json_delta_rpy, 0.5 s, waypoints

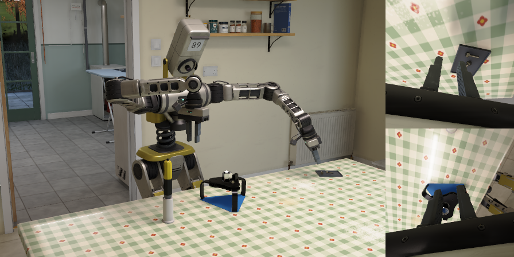R 438 -240 297, 0 0 -100, -95 -31 0, 24. L 506 476 89, 25 28 -93, -75 66 0, 26. Base. Camera 1661 -1254 703, -75 62 -23, 64 77 0

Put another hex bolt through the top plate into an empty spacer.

{"right": {"position": {"x": 0.1, "y": 0.6, "z": -0.4}, "rotation": {"roll": 0.2, "pitch": 0.4, "yaw": 0.3}}, "left": {"position": {"x": 1.3, "y": 86.9, "z": -23.2}, "rotation": {"roll": 9.7, "pitch": -8.0, "yaw": -3.0}}}
